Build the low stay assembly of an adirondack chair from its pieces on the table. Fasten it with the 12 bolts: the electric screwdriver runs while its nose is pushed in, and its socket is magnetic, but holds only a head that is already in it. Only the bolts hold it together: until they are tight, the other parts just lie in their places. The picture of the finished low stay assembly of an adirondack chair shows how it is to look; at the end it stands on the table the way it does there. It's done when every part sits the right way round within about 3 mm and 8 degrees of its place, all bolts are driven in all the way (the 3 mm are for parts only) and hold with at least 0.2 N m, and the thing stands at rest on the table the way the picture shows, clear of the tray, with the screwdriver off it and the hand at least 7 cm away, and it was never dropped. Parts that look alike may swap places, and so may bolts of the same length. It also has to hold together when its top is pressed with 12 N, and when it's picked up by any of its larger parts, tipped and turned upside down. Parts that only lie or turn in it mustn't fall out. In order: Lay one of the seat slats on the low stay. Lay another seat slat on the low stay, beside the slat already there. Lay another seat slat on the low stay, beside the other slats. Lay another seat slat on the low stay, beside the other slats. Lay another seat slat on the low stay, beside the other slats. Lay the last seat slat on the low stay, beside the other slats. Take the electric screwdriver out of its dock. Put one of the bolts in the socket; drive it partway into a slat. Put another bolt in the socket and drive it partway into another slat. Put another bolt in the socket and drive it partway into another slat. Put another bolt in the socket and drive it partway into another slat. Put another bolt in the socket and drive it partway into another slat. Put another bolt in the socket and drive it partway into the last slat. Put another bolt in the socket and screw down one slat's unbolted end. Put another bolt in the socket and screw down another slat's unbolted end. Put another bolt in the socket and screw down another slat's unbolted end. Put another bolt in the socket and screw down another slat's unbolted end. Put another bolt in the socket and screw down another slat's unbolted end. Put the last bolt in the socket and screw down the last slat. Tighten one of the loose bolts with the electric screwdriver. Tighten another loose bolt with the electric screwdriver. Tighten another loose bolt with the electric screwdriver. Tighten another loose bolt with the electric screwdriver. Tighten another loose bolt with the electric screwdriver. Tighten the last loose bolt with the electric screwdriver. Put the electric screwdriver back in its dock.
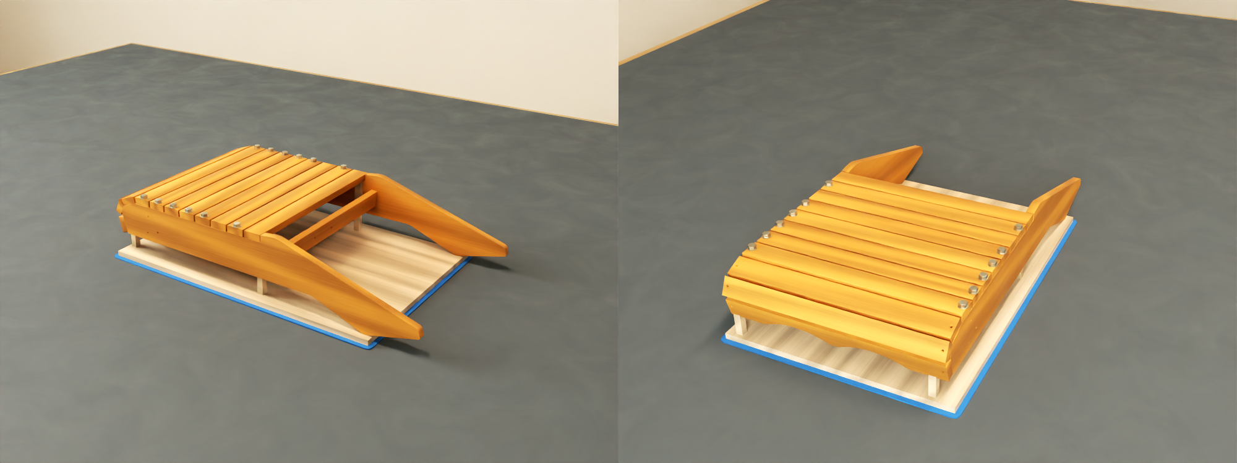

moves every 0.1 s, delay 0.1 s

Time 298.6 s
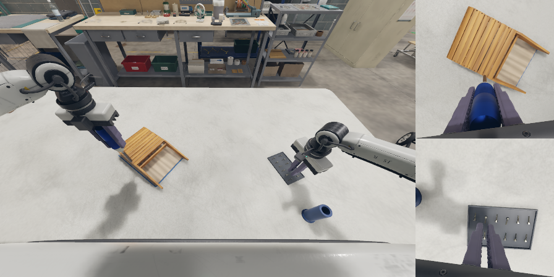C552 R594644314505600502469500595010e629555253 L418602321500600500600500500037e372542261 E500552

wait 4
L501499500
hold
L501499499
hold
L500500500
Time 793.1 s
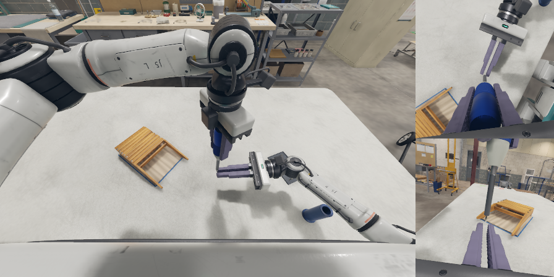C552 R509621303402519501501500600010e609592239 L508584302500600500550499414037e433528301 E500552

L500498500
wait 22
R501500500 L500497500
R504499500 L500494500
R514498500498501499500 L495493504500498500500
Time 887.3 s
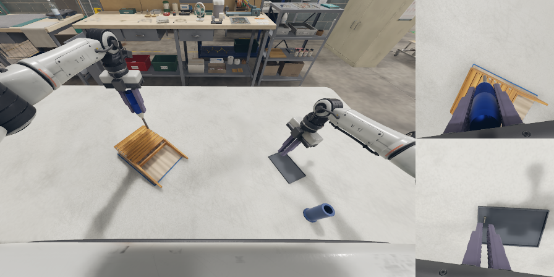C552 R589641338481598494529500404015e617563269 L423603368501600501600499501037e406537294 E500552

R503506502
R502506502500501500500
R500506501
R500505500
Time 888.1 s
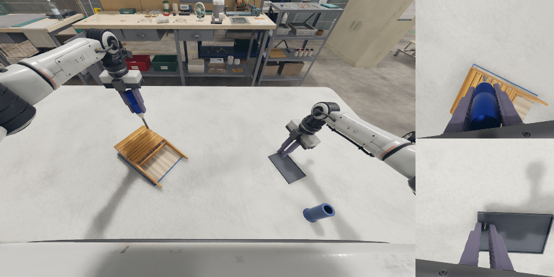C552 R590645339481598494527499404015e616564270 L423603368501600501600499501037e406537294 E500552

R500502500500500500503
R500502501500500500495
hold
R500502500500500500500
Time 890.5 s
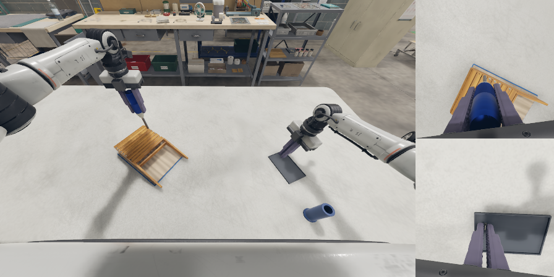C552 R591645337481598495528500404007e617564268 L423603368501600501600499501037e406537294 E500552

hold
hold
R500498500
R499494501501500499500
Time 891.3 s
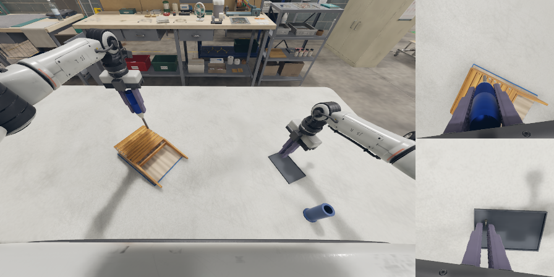C552 R589642337488599496528500404011e618563267 L423603368501600501600499500037e406537294 E500552

R498498500501500496500
R498499500
hold
hold
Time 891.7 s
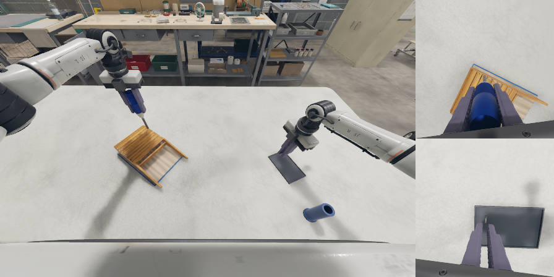C552 R588641336495600499527500404011e618562267 L423603368501600501600499500037e406537294 E500552

hold
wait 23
R501502500
R502504501499498500500
R503505501499496499500
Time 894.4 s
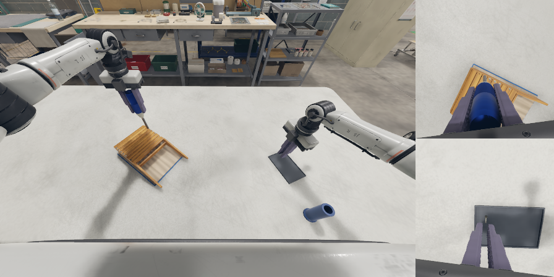C552 R588641336494600498528500404011e618562267 L423603368501600501600499500037e406537294 E500552

R502506501500496499500
R502507500
R502507500500499500500
R501507500
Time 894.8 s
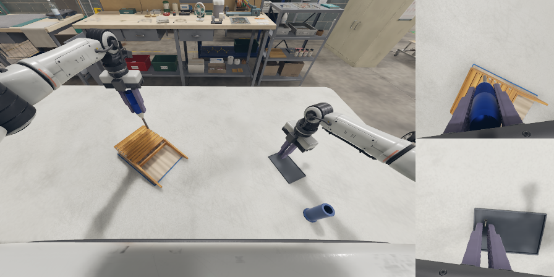C552 R589644336495600498532499405011e618563268 L423603368501600501600499500037e406537294 E500552

R500506500
R500505500
R500503500
R500503500
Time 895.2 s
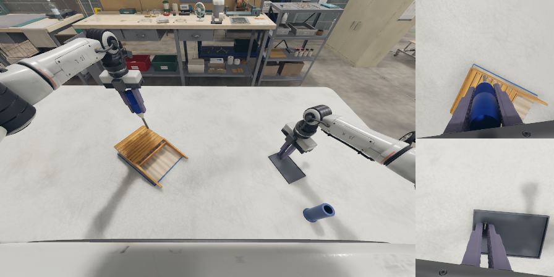C552 R590646336495600498533499405011e617564268 L423603368501600501600499500037e406537294 E500552

hold
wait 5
Re498506499
hold
hold
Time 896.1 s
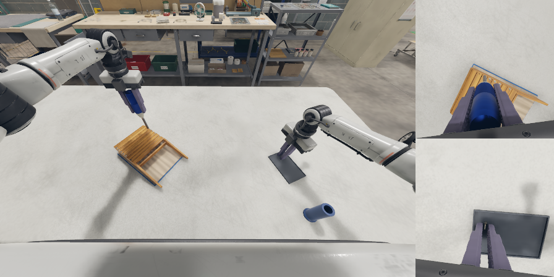C552 R590646336495600498532499405011e617565268 L423602368501600501600499500037e406537294 E500552

hold
hold
hold
hold
R500503500500500500489
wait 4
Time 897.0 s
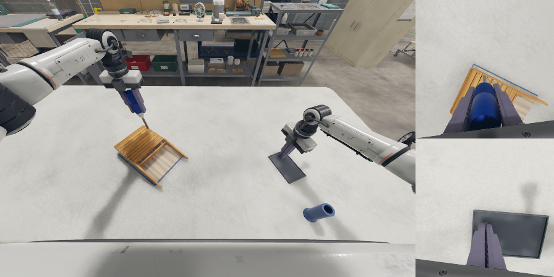C552 R590646336496600498532499405002e617565267 L423602368501600501600499500037e406537294 E500552

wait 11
R499502500 L500504500
R499499500 L499501500
R496493499500497502500 L501495499
R488483496501489506500 L505484495
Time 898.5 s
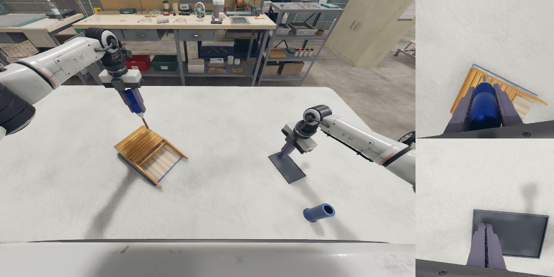C552 R589645336495600498533499406002e617565267 L423602368501600501600499500037e406537294 E500552

R480479493502481510500 L513475488
R474484489504474513500 L525476480
R469492487505471514500 L532487476
R467494488507470515500 L535492474
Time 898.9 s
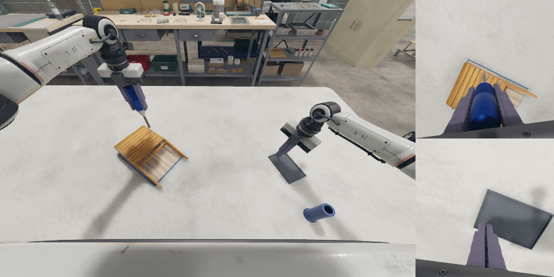C552 R580638332480598498561511421002e620563264 L431594362500600501600500500037e402534292 E500552

R468493488509470516500 L535492472
R468493487511471516500 L536492472
R468493488513472515500 L536492473
R468493488514472515500 L535493473
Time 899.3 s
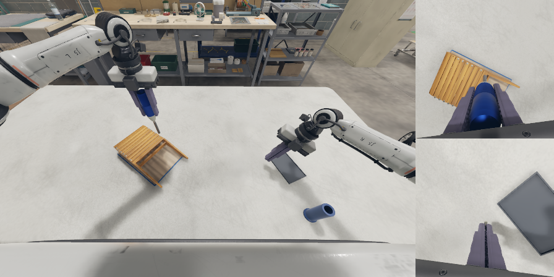C552 R565635327459591498583537459002e623564259 L446591350500600501600500500037e399534290 E500552

R468493488515473516500 L535493473
R468492488517474516500 L535492472
R468491488519475515500 L535491472
R469491488521476515500 L535492473
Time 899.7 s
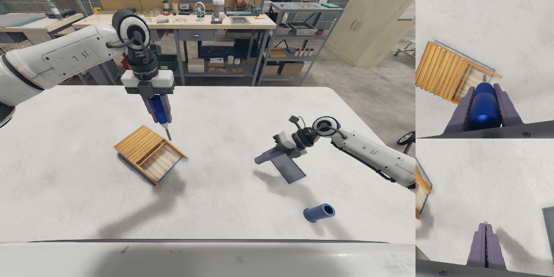C552 R551631321439580499579561505002e624566255 L462588337500600501600500501037e401534292 E500552

R469491487522477515500 L535492473
R469491487523479515500 L535492473
R469490488524480515500 L535492473
R469491488525481515500 L534492473
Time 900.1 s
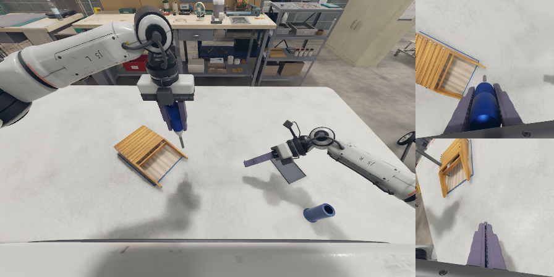C552 R537627315423564500555566551002e623571250 L477585325500600501600500500037e408533295 E500552

R469492488526482515500 L534492473e522490508
R469491488527484515500e489520489 L535492473e523482506
R470491487528486515500 L535493473
R470491487529488515500 L535493473
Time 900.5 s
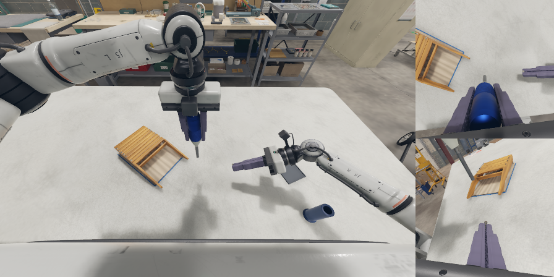C552 R524624310411545500524547585002e619578246 L493583313500600501600500501037e418528299 E500552

R472490489529490515500 L533492474
R476492490524492512500 L527494478
R482494492519494509500 L521496484
R487496494514496507500 L513501491
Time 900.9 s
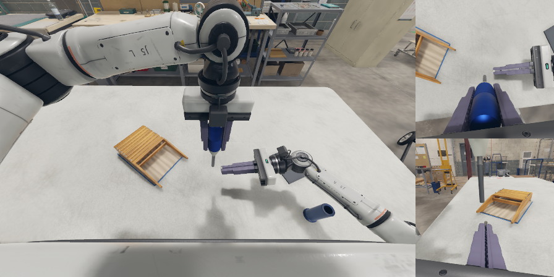C552 R512620305403525501504513599002e612588240 L506580303500600501600500500037e430525301 E500552

R491498496509498505500 L506505496
R495499498505499502500 L502505498
R497499499503500501500 L501503499
hold
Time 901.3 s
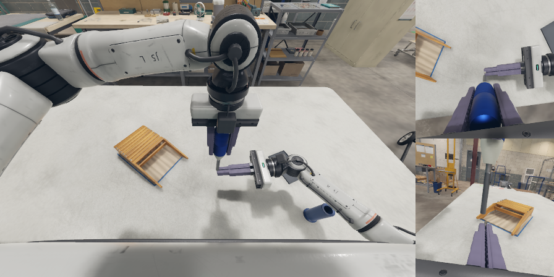C552 R509619303402519501501500600002e609592238 L509582301501600500600499501037e434526301 E500552

hold
hold
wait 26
L500500502
L499503504
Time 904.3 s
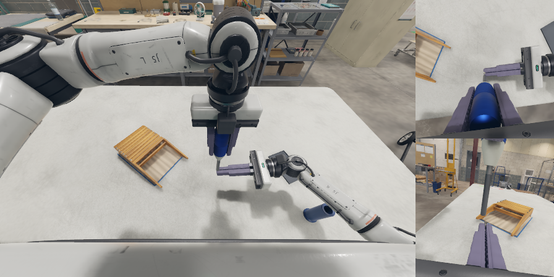C552 R509619303402519501501499600002e609592238 L509582301501600500600499500037e434526301 E500552

L499505505
L500505504
L500504502
L500503500
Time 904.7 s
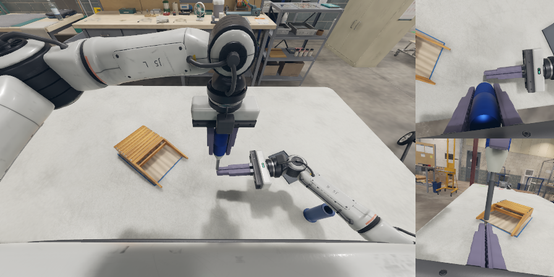C552 R509619303402519501501499600002e609592238 L509585303501600500600499500037e433527301 E500552

L500502500
L500501500
R500499499
L500500500
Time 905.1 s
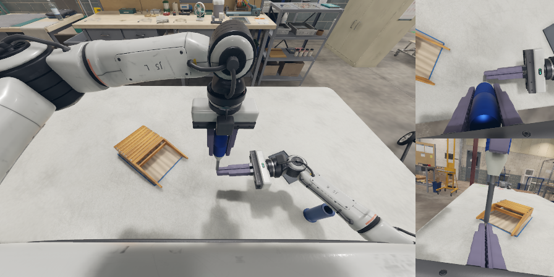C552 R509619303402519501501500600002e609592238 L509586303501600500600499500037e433528301 E500552

hold
R500499500
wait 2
Le499496500
hold
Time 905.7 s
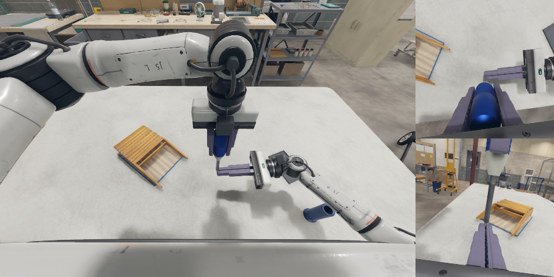C552 R509619303402519501501499600002e609592238 L509586303501600500600499500037e433528301 E500552

hold
hold
L500500500
hold
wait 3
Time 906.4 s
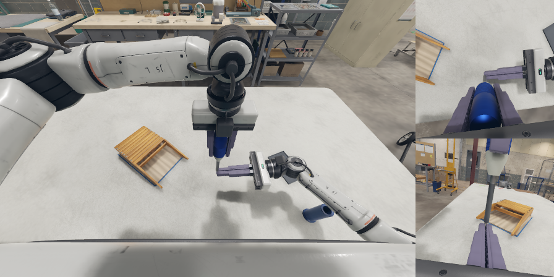C552 R509620303402519501501499600002e608593238 L509587303501600500600499500037e433528301 E500552

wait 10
L501500499
L502500499
L503499499
R500499500
L499500499
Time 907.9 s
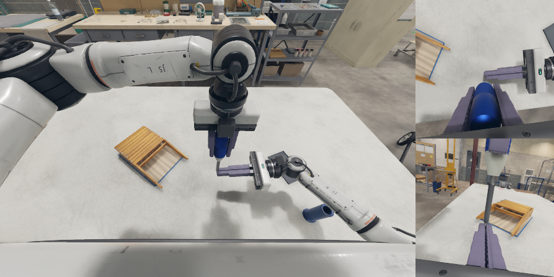C552 R509620303402519501501499600002e608593238 L509587303500600500600500500037e434528301 E500552

L496500500
L496499500
hold
L500500501
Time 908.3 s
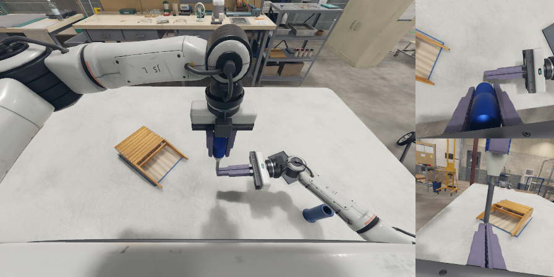C552 R509620303402519501501499600002e608593238 L509587303502600500600498500037e432528301 E500552

L503500502
L503500502
hold
L500499500
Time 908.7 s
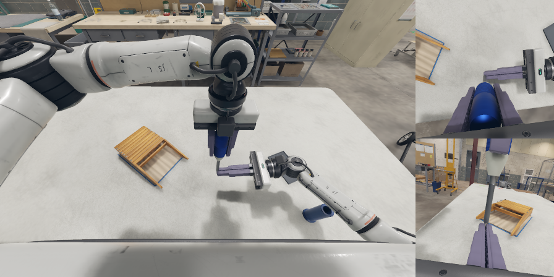C552 R509620303402519502501499600002e608593238 L509587303500600500600500500037e434528301 E500552

L499499499
hold
L499500500
L499500500500512500500
